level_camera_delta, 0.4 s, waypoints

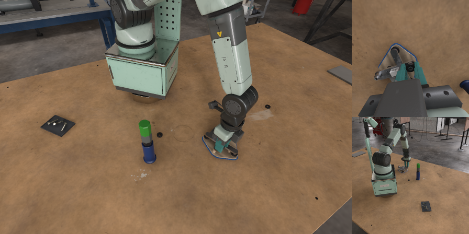R 181 545 353, 0 100 1, -74 1 -67, 23. Camera 605, 2 75 67, 100 -3 0

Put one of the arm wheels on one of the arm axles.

R499502501500500500515
